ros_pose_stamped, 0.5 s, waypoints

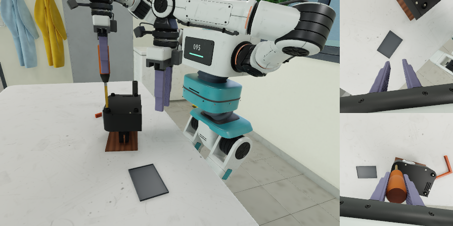R 530 -6 1096, 2 4 -100, -24 -97 -4, 36. L 420 232 1036, 0 0 -100, -77 -64 0, 34. Base. Camera 676 717 1257, -46 -79 -41, -88 48 6
right_pose: {position: {x: 0.5301, y: -0.0062, z: 1.0958}, orientation: {x: -0.992, y: 0.122, z: -0.006, w: 0.020}}
right_gripper: {position: 0.0365}
left_pose: {position: {x: 0.4204, y: 0.2316, z: 1.0361}, orientation: {x: 0.907, y: -0.422, z: -0.002, w: 0.001}}
left_gripper: {position: 0.0340}
base: {forward: 0.0000, left: 0.0000, turn_left: 0.000}

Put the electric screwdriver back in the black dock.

right_pose: {position: {x: 0.5227, y: -0.0825, z: 1.1188}, orientation: {x: -0.949, y: 0.052, z: -0.089, w: 0.298}}
right_gripper: {position: 0.0004}
left_pose: {position: {x: 0.4198, y: 0.2310, z: 1.0365}, orientation: {x: 0.907, y: -0.422, z: -0.001, w: 0.001}}
base: {forward: -0.0001, left: 0.0000, turn_left: 0.000}
